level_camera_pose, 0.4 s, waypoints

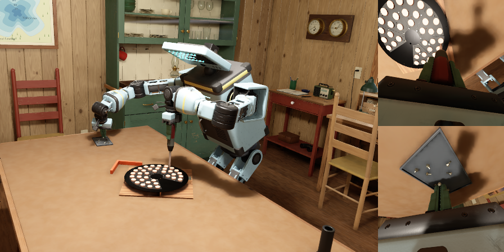R -475 678 1958, -2 90 44, -100 0 -3, 2. L -55 523 1556, -1 100 0, 45 1 89, 32. Base. Camera 719, 2 29 96, 100 -6 0
R381670739498590544400500497002 L486631639499600500545501589032 B500500500

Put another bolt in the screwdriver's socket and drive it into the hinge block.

R381670739498590543400499497000 L486633639501600500545499589000
